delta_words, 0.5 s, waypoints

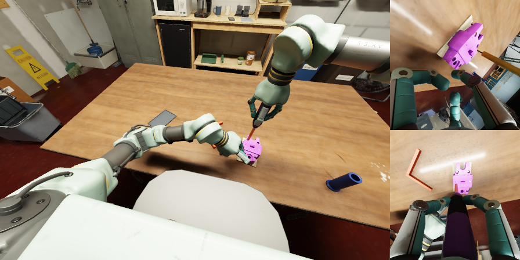R 229 339 330, 2 100 1, 55 0 -84, 25, tips 0 -18 145, 20 13 145, -17 11 145. L 191 476 268, 67 73 8, 37 -43 82, 9, tips 0 0 146, 16 -10 109, -16 -10 109. Base. Camera 567, 0 78 63, 100 0 0

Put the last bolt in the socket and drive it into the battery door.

R up 2 close 15t502520489i465481473m531490481 L right 0 tipaway 1 close 1t500500500i500501500m500500501 B500500500
